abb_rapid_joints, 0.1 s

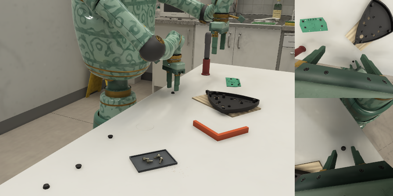R joints 55 -2 -99 97 83 -109 78, 247 85 32, 0 0 -100, -87 49 0, 44. L joints 58 43 -55 118 122 -139 117, 411 200 202, 0 0 -100, 0 -100 0, 110. Torso joints 349. Base. Camera 783 -1113 455, -46 82 -34, 87 49 0
T_ROB_R: MoveAbsJ [54.9,-2.3,-98.7,97.3,83.3,-109.3,77.9], vmax, fine, tool0;
T_ROB_R: g_MoveTo 44.1;
T_ROB_L: MoveAbsJ [58.0,42.7,-54.5,118.4,121.8,-138.8,116.6], vmax, fine, tool0;
T_ROB_L: g_MoveTo 110.0;
Set_torso [348.6];
Set_base [0.0,0.0,0.0];

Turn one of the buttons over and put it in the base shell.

T_ROB_R: MoveAbsJ [54.9,-2.3,-98.6,97.2,83.3,-109.3,77.7], vmax, fine, tool0;
T_ROB_R: g_MoveTo 26.1;
Set_base [0.1,0.3,0.0];
